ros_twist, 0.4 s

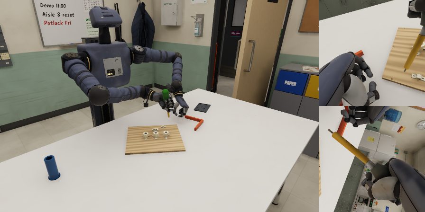R 525 104 164, 89 -25 -37, 32 94 13, 0, tips 36 62 104, 19 34 73, 5 33 73, -8 28 68, -21 28 68. L 454 238 47, 0 -44 -90, -100 -2 1, 3, tips 18 -34 106, 18 -60 108, 6 -44 73, -10 -41 65, -22 -39 59. Camera 1186 -616 624, -66 63 -41, 69 73 0

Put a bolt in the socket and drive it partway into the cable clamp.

right_twist: {linear: {x: -0.077, y: -0.019, z: 0.010}, angular: {x: -0.69, y: -0.43, z: 0.21}}
right_gripper: {position: 0.000}
right_thumb: {thumb_x: 0.000, thumb_y: 0.000, thumb_z: 0.000}
right_index: {index_x: 0.000, index_y: 0.000, index_z: 0.000}
right_middle: {middle_x: 0.000, middle_y: 0.000, middle_z: 0.000}
right_ring: {ring_x: -0.003, ring_y: 0.000, ring_z: 0.002}
right_little: {little_x: 0.000, little_y: 0.000, little_z: 0.000}
left_twist: {linear: {x: -0.006, y: -0.022, z: -0.013}, angular: {x: 0.04, y: -0.01, z: -0.04}}
left_gripper: {position: 0.003}
left_thumb: {thumb_x: 0.000, thumb_y: 0.000, thumb_z: 0.000}
left_index: {index_x: 0.000, index_y: 0.000, index_z: 0.000}
left_middle: {middle_x: 0.000, middle_y: 0.000, middle_z: 0.002}
left_ring: {ring_x: 0.000, ring_y: 0.002, ring_z: 0.003}
left_little: {little_x: 0.000, little_y: 0.000, little_z: 0.000}
